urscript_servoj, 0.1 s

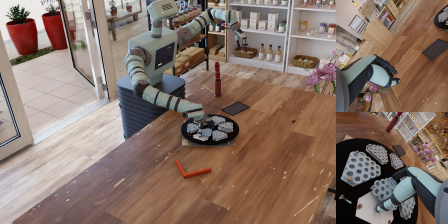R joints 71 60 -68 65 147 -76 -59, 579 -272 39, -1 2 -100, 9 100 2, 81, tips 13 -7 104, 17 87 105, 3 87 105. L joints 59 106 -29 122 114 -76 54, 469 332 295, 0 0 -100, -98 18 0, 10, tips 13 -27 105, 18 -51 105, 3 -50 105. Torso joints 187. Base. Camera 1396 -1573 1007, -55 68 -48, 80 60 -7
servoj([1.2356, 1.0536, -1.1941, 1.1266, 2.5688, -1.3220, -1.0296]) # right
rq_move(0) # right
set_thumb([0.013, -0.007, 0.104]) # right
set_index([0.017, 0.087, 0.105]) # right
set_middle([0.003, 0.087, 0.105]) # right
servoj([1.0260, 1.8431, -0.5073, 2.1206, 1.9960, -1.3200, 0.9502]) # left
rq_move(222) # left
set_thumb([0.013, -0.027, 0.105]) # left
set_index([0.018, -0.051, 0.105]) # left
set_middle([0.003, -0.050, 0.105]) # left
set_torso([0.187])
set_base([0.000, 0.000, 0.0000])

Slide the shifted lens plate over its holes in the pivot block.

servoj([1.2350, 1.0600, -1.1926, 1.1351, 2.5699, -1.3219, -1.0271]) # right
rq_move(65) # right
set_thumb([0.013, 0.007, 0.105]) # right
set_index([0.017, 0.075, 0.106]) # right
set_middle([0.003, 0.075, 0.105]) # right
rq_move(223) # left
set_thumb([0.013, -0.028, 0.105]) # left
